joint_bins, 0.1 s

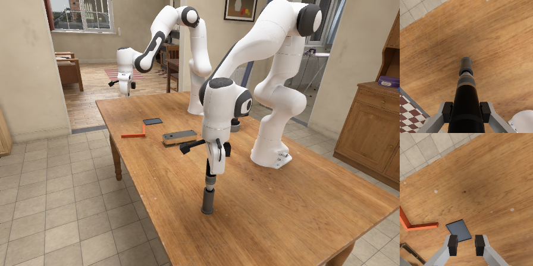R joints -10 7 6 137 -1 36 22, 561 -390 170, 1 0 -100, -42 -91 0, 24. L joints -4 0 -16 140 0 39 -44, 510 524 198, 0 1 -100, -42 -91 -1, 37. Camera 879 1028 630, -47 -76 -45, -87 50 6

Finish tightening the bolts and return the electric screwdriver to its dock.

128 128 128 128 128 128 128 77 128 129 128 128 129 127 128 86
